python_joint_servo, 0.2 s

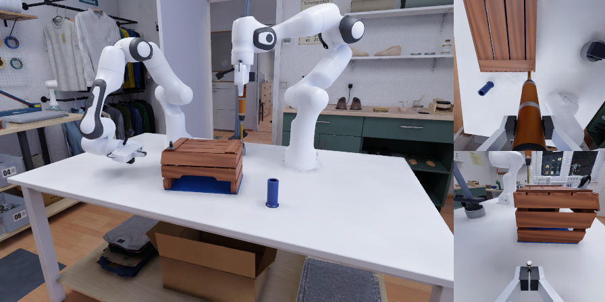R joints -15 32 -2 132 56 91 13, 430 -299 95, -27 95 -16, 96 28 0, 2. L joints 48 -43 -4 151 -3 70 -31, 299 135 373, 1 -2 -100, -97 -23 -1, 31. Camera 1372 522 468, -88 -37 -29, -39 92 -1
right.servo_j([-0.263, 0.559, -0.044, 2.300, 0.979, 1.587, 0.226])
right.gripper.move(0.002)
left.servo_j([0.844, -0.748, -0.075, 2.639, -0.047, 1.230, -0.536])
left.gripper.move(0.031)

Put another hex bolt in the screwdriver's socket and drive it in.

right.servo_j([-0.265, 0.540, -0.013, 2.387, 1.100, 1.558, 0.188])
right.gripper.move(0.003)
left.servo_j([0.844, -0.748, -0.076, 2.641, -0.046, 1.227, -0.537])
left.gripper.move(0.000)
